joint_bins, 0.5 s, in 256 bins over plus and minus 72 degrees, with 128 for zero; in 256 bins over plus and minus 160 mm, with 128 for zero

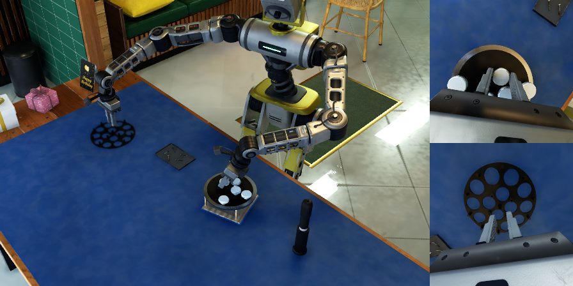R joints 70 61 -90 47 -85 71 -2, 458 -562 67, 0 0 -100, -23 -97 0, 23. L joints 70 29 -87 78 -91 59 -35, 515 55 91, 8 -42 -91, -99 -17 0, 36. Torso joints 431. Base. Camera 1542 733 1280, -63 -44 -64, -57 82 -1

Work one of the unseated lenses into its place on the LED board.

128 128 128 128 128 128 128 54 128 130 126 137 117 123 155 77 128 128 128 128
